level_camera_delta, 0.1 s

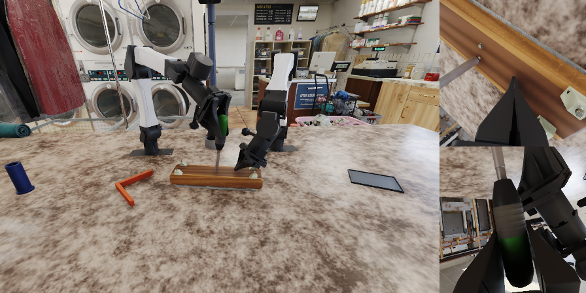R 5 212 568, 63 57 -52, 63 0 77, 33. L 54 345 590, -55 82 -14, 83 56 2, 0. Camera 1167, 0 41 91, 100 1 0

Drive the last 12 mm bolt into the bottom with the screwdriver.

R500500500500500500490 L500500500500500500500
